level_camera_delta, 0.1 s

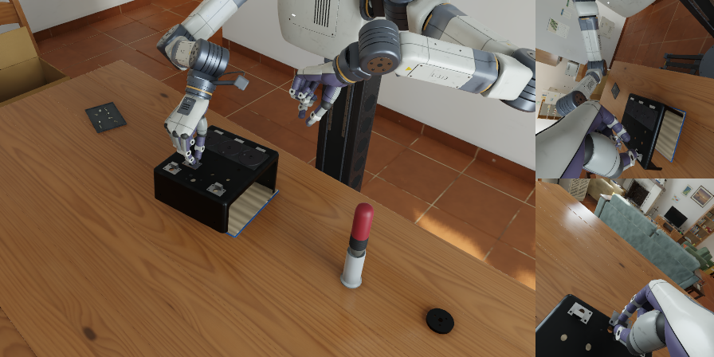R -167 657 813, 3 100 -9, -55 -5 -83, 0, tips 16 37 123, 16 55 124, 7 45 63, -10 43 56, -22 42 51. L 81 535 798, -38 91 -19, 47 1 -88, 4, tips 16 -33 124, 16 -61 125, 6 -43 74, -10 -40 66, -22 -40 59. Base. Camera 1611, 0 66 75, 100 0 0

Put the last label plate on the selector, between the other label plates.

R499502500500500500500t501509497i501492497m500500500r500500500l500500500 L515501484510474493501t500499500i500500500m500500500r500500500l500500499
